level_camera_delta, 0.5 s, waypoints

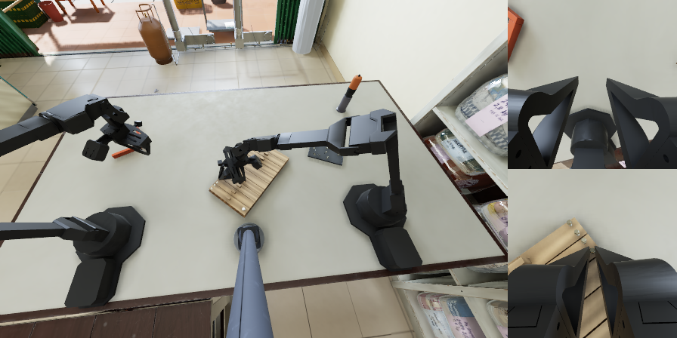R -127 619 318, -57 80 -19, -32 -1 95, 6. L -385 502 360, 0 100 1, 92 1 -40, 34. Head -6 60. Camera 652, 0 87 50, 100 0 0

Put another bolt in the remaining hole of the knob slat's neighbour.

R501500500496502510496 L500500500500500500499
